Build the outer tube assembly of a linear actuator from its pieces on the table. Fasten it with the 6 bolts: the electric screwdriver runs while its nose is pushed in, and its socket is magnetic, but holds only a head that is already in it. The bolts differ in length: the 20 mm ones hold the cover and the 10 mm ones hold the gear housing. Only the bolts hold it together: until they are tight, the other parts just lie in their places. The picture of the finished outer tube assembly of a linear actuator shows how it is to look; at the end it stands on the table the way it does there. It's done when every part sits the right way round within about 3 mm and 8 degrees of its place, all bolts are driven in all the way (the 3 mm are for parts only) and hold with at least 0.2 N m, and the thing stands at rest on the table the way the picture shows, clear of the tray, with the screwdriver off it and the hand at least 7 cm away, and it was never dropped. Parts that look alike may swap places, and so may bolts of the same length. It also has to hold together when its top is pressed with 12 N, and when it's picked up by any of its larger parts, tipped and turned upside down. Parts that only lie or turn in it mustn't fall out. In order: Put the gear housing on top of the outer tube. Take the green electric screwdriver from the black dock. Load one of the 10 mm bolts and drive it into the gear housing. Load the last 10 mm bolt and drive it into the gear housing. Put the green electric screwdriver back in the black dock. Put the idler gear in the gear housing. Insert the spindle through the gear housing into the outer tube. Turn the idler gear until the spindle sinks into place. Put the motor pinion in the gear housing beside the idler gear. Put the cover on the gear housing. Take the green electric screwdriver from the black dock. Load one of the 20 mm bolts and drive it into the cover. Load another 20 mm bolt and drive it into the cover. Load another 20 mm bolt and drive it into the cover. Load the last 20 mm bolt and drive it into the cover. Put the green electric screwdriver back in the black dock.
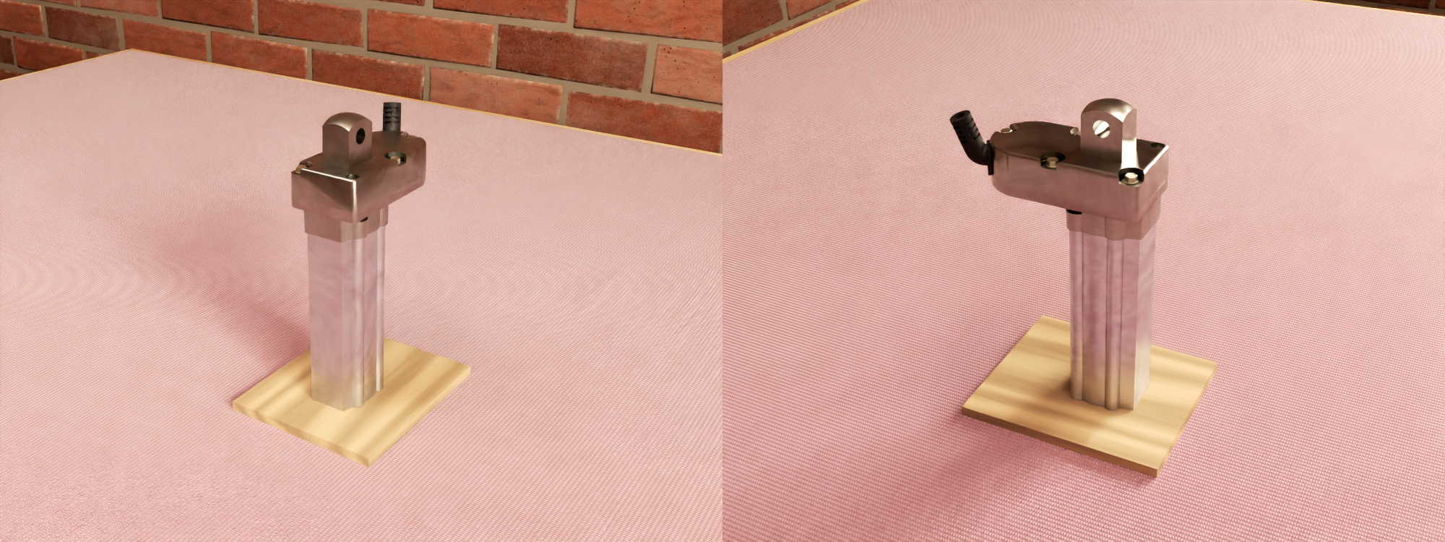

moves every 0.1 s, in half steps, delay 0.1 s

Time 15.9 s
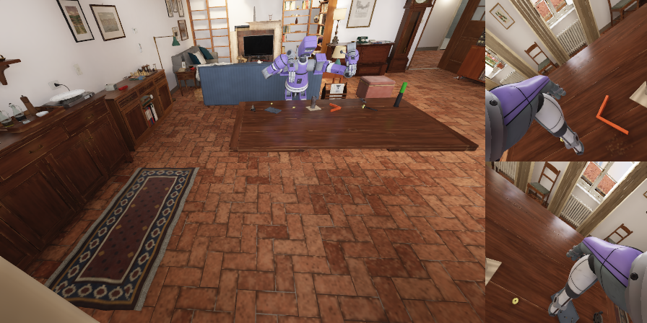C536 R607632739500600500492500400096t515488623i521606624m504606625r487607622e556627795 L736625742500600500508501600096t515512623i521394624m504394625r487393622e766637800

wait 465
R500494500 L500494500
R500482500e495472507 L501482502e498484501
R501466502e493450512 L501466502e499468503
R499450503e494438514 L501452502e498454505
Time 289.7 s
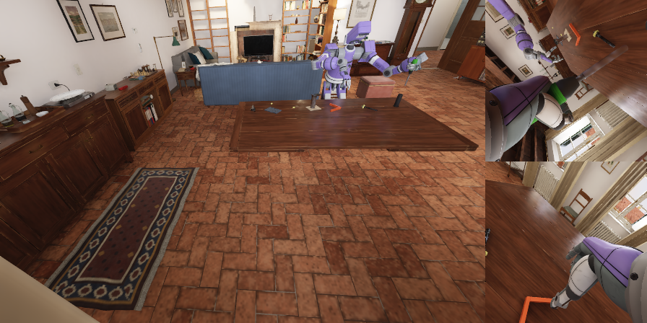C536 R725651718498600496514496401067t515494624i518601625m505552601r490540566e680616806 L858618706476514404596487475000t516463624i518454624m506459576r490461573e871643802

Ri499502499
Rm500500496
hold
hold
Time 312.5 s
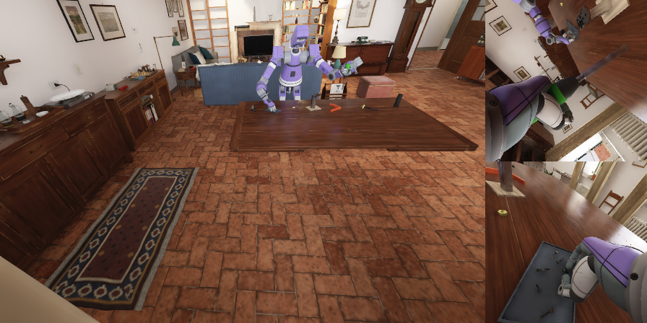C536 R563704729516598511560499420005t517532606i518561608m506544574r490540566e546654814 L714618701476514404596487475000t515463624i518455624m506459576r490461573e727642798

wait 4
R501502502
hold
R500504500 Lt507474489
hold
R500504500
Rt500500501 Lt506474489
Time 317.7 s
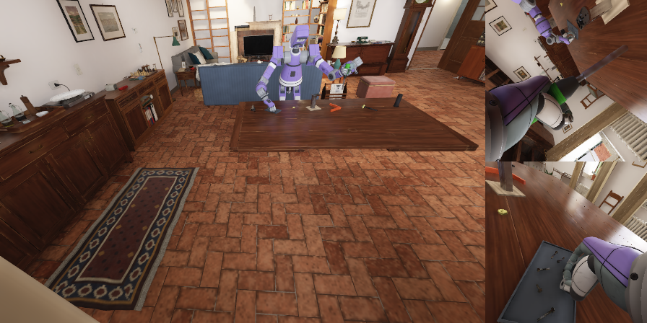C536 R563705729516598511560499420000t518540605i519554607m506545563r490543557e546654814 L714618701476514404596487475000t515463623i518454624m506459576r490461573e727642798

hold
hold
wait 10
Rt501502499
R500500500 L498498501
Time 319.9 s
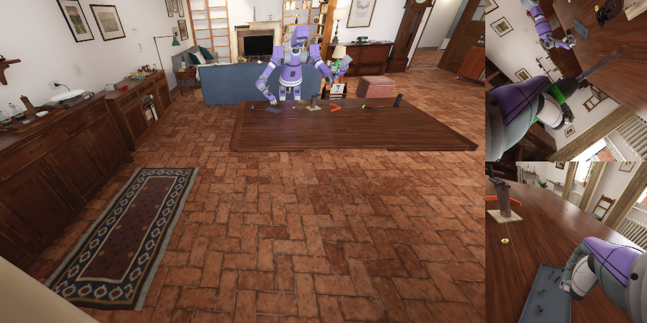C536 R567686730530595511554493416000t518540605i519553607m506545563r490543557e543652816 L688613707475514404595487473000t515463624i518454624m506459576r490461573e721649798

R532476506506514466500 L400480527e460512486
R530480507506516466500e515526517 L400480527500504500500
R530480507504516467500i501497498 L399480525
R533482508506514466500 L396478525503504501500
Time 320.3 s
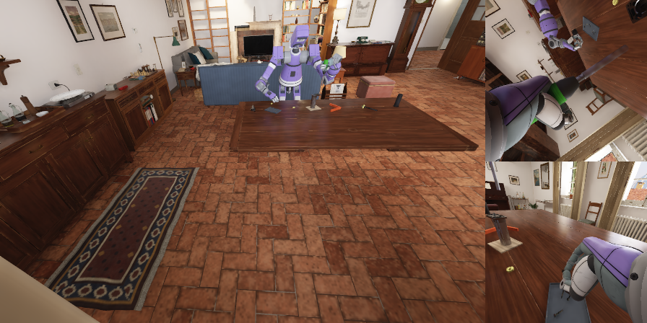C536 R575681732554584510542484411000t518540606i519553607m506545563r490543557e545656819 L667608712473513405595487471000t516463624i518454624m506459576r490461573e713651796

R533480508506514466500 L396478525
R533482508504514467500i500496498 L398478524500504500500
R532482506504516467500 L399480525500504500500e442494477
R535482507506516466500 L401480525
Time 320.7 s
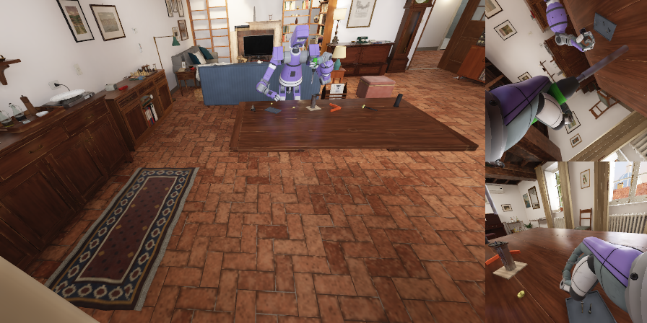C536 R582676733573568506527479406000t518540606i519553607m506545563r490543557e548662823 L644604717471513405594487469000t516463624i518454624m506459576r490461573e704650791

R535482507506514466500 L397478526500504500500t506475489e449484478
R533482508504514467500 L399478525e466474477
R534482510504514467500 L405480525e480462474
R536482509506514466500 L409480523502504499500t506474489e493452472
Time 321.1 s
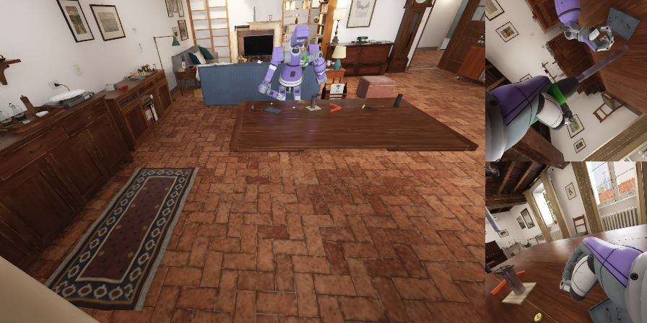C536 R590671735588548499511478403000t518540606i519553607m506545563r490543557e553668829 L622600722469513406594487468000t516463623i518454624m506459576r490461573e693647786

R536482509506516466500 L427482518e498454474
R536482509505516464500 L449488514e500464482
R536482509504514467500 L475496508
R535480507504514467500 L492498502
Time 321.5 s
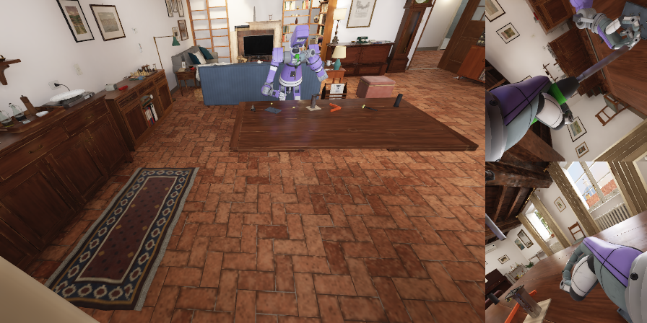C536 R598666736596525490495481402000t518540606i519553607m506545563r490543557e562675836 L608596726468513406593487466000t516463623i518454624m506459576r490461573e691638781

R537482511506516466500e539524534
R537482511506516466500e529520537
R537482511504514467500e525514537
R538482508504514467500e525510532
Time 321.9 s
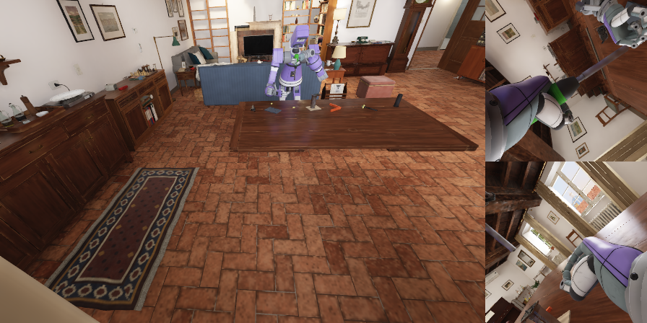C536 R605662738598504481482487403000t518540606i519553607m506545563r490543557e569679843 L607597726468513406593487466000t516463623i518454624m506459576r490461573e691638781

R537484506505514469500e524510531
R535484507505514469500e520510528
R528486506504510476500
R521492505503508483500e513504513
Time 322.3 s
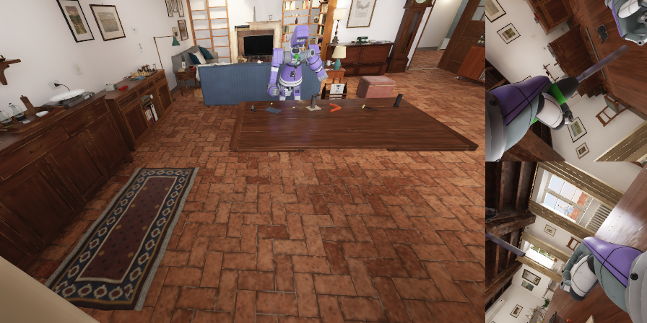C536 R613657739593480470469497405000t518540606i519553607m506545563r490543557e574682849 L608597726468513406593487466000t516463623i518454624m506459576r490461573e691638781

R511494504500504491500
hold
hold
hold
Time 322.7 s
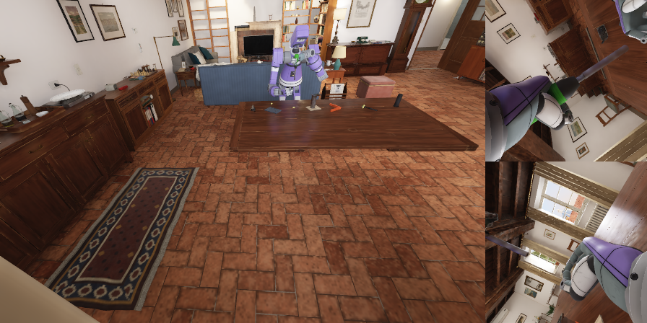C536 R615656740591476467466500406000t518540606i519553607m506545563r490543557e576682851 L608597726468513406593487466000t516463623i518454624m506459576r490461573e691638780

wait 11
Ri501497498
hold
hold
hold
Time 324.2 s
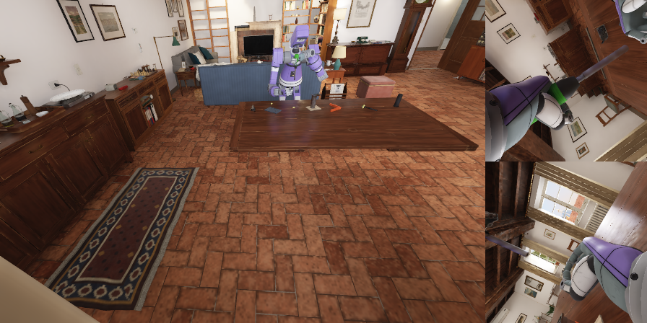C536 R615656740591476468466499406000t518540606i519553607m506545563r490543557e576682851 L608597726468513406593487466000t516463623i518454624m506459576r490461573e691638781

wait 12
Rt500504498
hold
hold
hold
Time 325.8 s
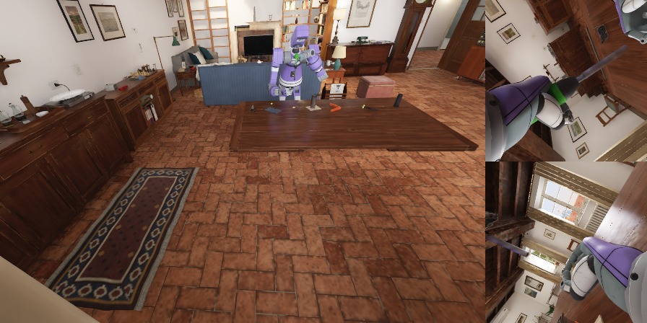C536 R615656740591476468466499406000t518540606i520553607m506545563r490543557e576682851 L608597726468513406593487466000t516463623i518454624m506459576r490461573e691638781

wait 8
L501500502
L501514502
L500532500
L500552500
L500564500
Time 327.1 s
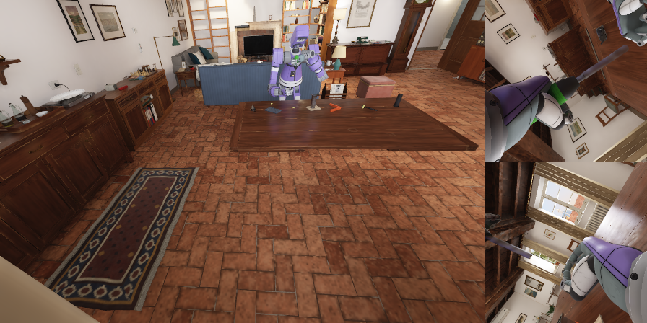C536 R615656740591476468466499406000t518540606i520553607m506545563r490543557e576682851 L608600726468513406593487466000t516463623i518454624m506459576r490461573e692640782

L500560500503500501500
L500546500
L500524500
hold
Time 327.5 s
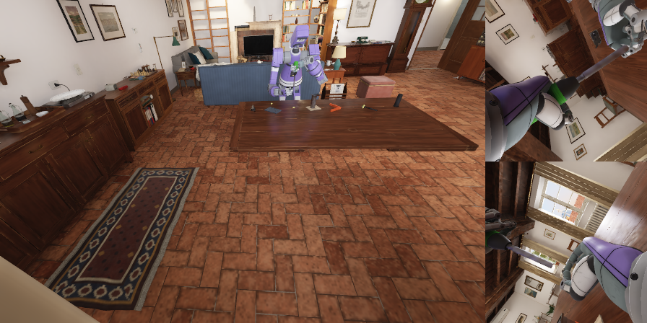C536 R615656740591476468466499406000t518540606i520553607m506545563r490543557e576682851 L608612726468513406593488466000t516463623i518454624m506459576r490461573e694648786

hold
hold
hold
hold
Lt506475489
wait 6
Rt501504498
hold
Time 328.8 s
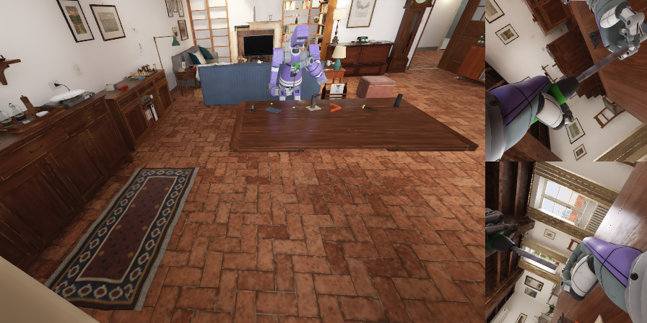C536 R615656740591476468466499406000t518540606i520553607m506545563r490543557e576682851 L608613726468513406593488466000t516463623i518454624m506459576r490461573e695648787

hold
hold
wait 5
Ri500497499
hold
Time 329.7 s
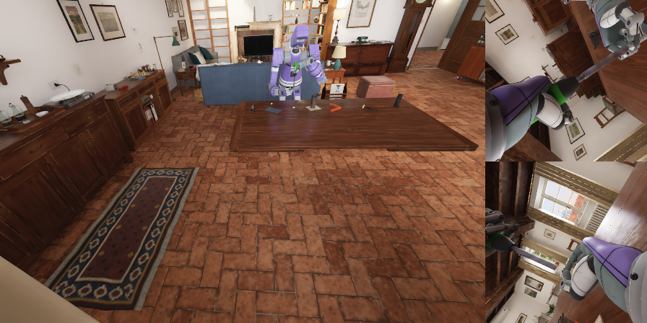C536 R615656740591476468466499406000t518540606i520553607m506545563r490543557e576682851 L608613726468513406593488466000t516463623i518454624m506459576r490461573e695648787

hold
hold
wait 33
R500500500500502500500
R500500500497504499500e499500503 L501500502500496500500
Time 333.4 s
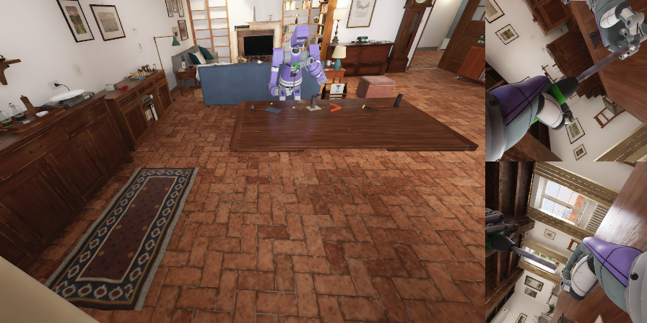C536 R615656740591476468466499406000t518540606i519553608m506545563r490543557e576682851 L608613726468513406593488466000t516463623i518454624m506459576r490461573e695648787

R500500500496506500500 L503502501500490500500
R500500500494510501500e512502507 L503502501502488499500
R500500500492512502500 L503502501502488499500
R500500500492512502500e520504508 L504502500501490497500
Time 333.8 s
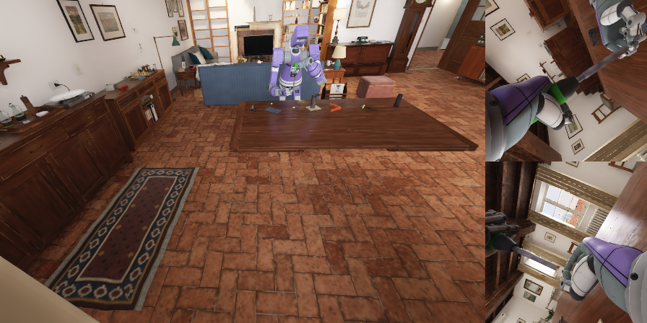C536 R615656739590475464462497408000t518540606i519553608m506545563r490543557e577682852 L608613726473513405595488471000t516463623i518454624m506459576r490461573e693649788

R501500502494510501500 L502500499502492499500
L500498500
hold
R500500500
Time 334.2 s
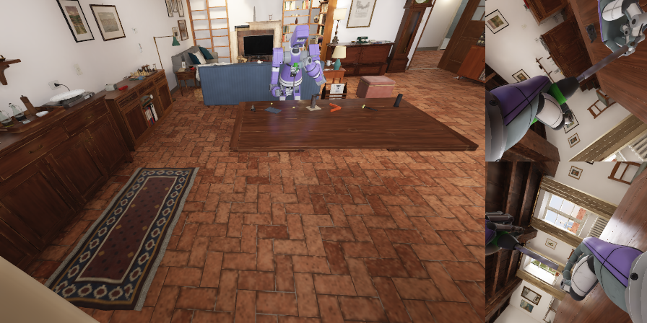C536 R615656739587474459456492411000t518540606i519553608m506545563r490543557e581683854 L609614725478513403596488476000t516463623i518454624m506459576r490461573e692650788

hold
hold
hold
hold
hold
hold
hold
hold
hold
hold
Li505524486
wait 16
Rt500504497
hold
hold
Rt500504498
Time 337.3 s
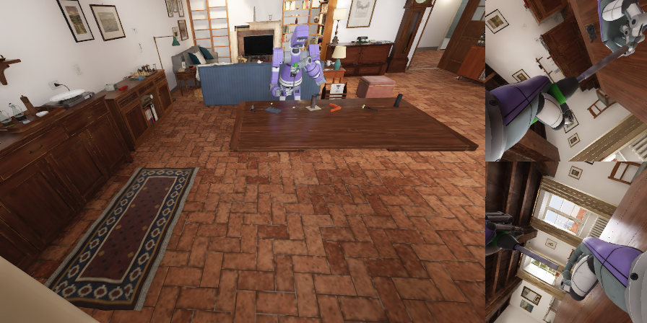C536 R615656739587474459456492411000t518540606i519553608m506545563r490543557e581683854 L609614725478513403596488476000t516463623i518454624m506459576r490461573e692650788

hold
hold
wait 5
R500498500
R498494501e482498500
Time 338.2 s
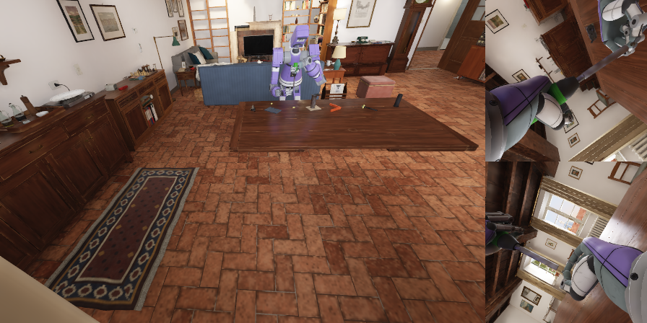C536 R615656739587474459456492411000t518541606i519553608m506545563r490543557e581683854 L609614725478513403596488476000t516463623i518454624m506459576r490461573e692650788

R496490502
R498490501e472496498
R500492500
hold
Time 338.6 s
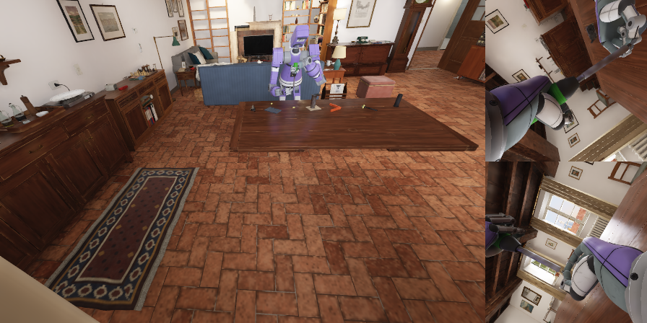C536 R614654739587474459456492411000t518541606i519553608m506545563r490543557e577683853 L609614725478513403596488476000t516463623i518454624m506459576r490461573e692650788

R500498500
hold
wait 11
R503500501
hold
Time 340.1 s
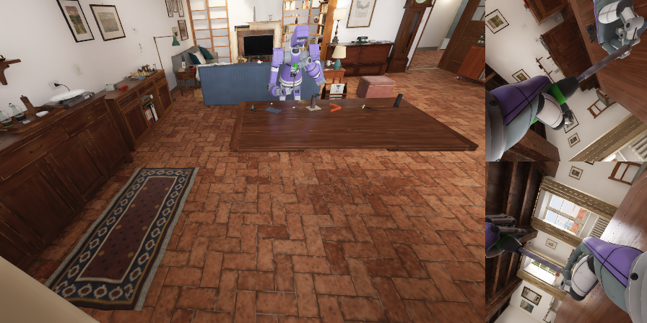C536 R614654739587474459456492411000t518541606i519553608m506545563r490543557e576682853 L609614725478513403596488476000t516463623i518454624m506459576r490461573e692650788

hold
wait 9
R498500501
hold
hold
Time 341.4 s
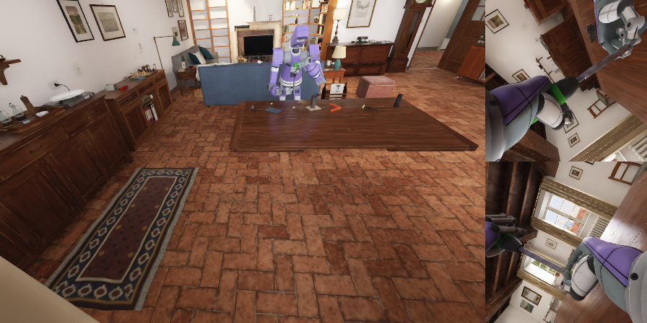C536 R615654739587474459456492411000t518541606i519553608m506545563r490543557e576682853 L609614725478513403596488476000t516463623i518454624m506459576r490461573e692650788

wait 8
R500498500
R500496500
hold
R500498500
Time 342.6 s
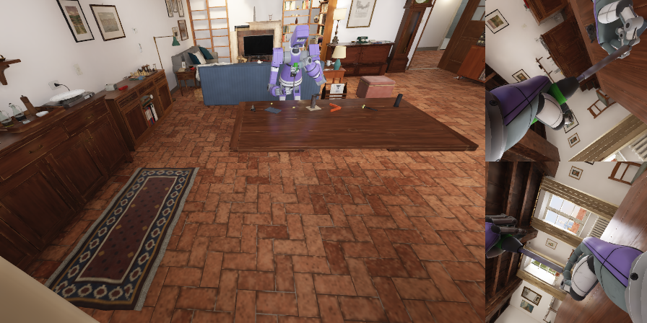C536 R614653739587474459456492411000t518541606i519553608m506545563r490543557e575682853 L609614725478513403596488476000t516463623i518454624m506459576r490461573e692650788

R500498500
hold
R500498500
hold
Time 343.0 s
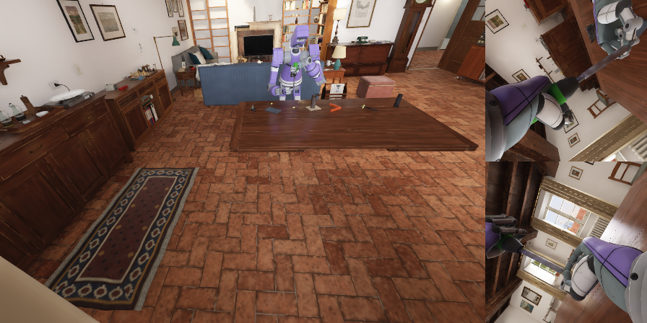C536 R614653739587474459456492411000t518541606i519553608m506545563r490543557e575682853 L609614725478514403596488476000t516463623i518454624m506459576r490461573e692650788

hold
hold
R500502500
R500504500
R500508500
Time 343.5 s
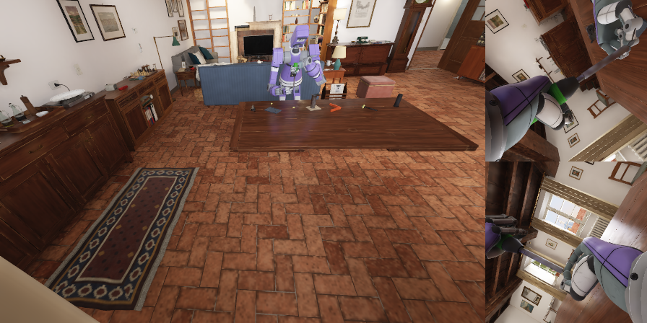C536 R614653739587474459456492411000t517541606i519553608m506545563r490543557e575682853 L609614725478514403596488476000t516463623i518454624m506459576r490461573e692650788

R500510500
R501512502
R501508502 Lt505475490
R500504500
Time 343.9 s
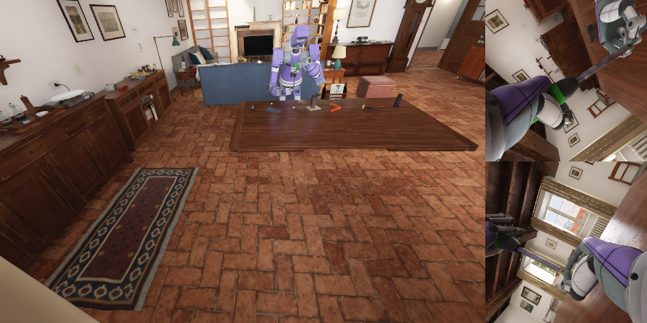C536 R614655739587474459456492411000t517541606i519553608m506545563r490543557e577683854 L609614725478513403596488476000t516463623i518454624m506459576r490461573e692650788

hold
hold
Lt505476490i505524486
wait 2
Lt505475490
Rt501503498 Lt506475490
hold
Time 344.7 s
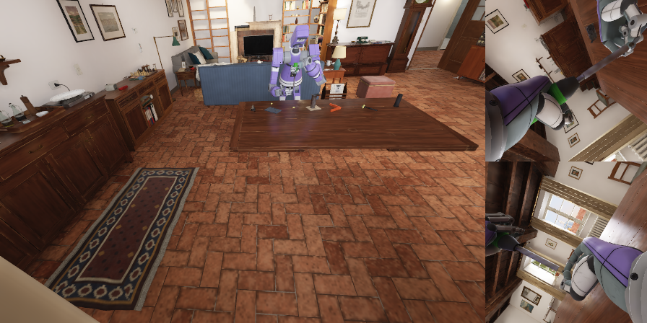C536 R614656739587474459456492411000t517541606i519553608m506545563r490543557e578683854 L609614725478513403596488476000t515463624i518455624m506459576r490461573e692650788

hold
hold
hold
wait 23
Ri501497498
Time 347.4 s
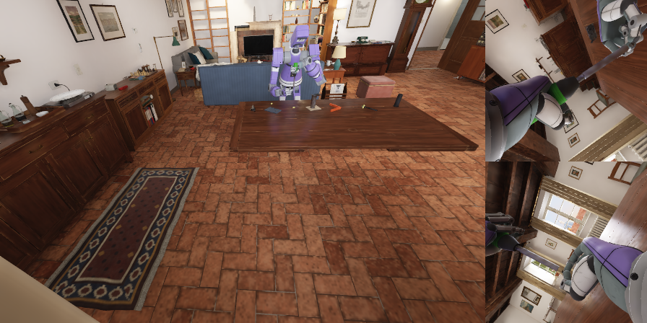C536 R614656739587474459456492411000t518540606i519553608m506545563r490543557e578683854 L609614725478513403596488476000t516463624i518455624m506459576r490461573e692650788

hold
hold
Ri500497498
hold
